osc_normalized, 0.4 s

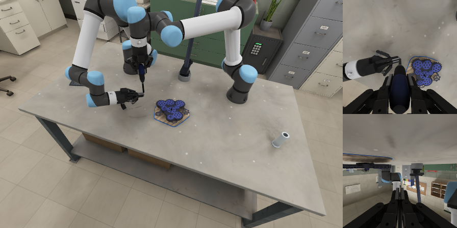R 403 -186 90, -70 69 -18, -71 -71 0, 2. L 389 -171 265, -2 1 -100, -56 83 2, 30. Camera 1088 195 796, -65 -16 -75, -32 95 7

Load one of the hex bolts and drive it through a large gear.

[0.000, 0.000, 0.000, 0.000, 0.000, 0.000, 1.00, -0.002, -0.005, -0.002, -0.007, 0.006, -0.342, 0.53]
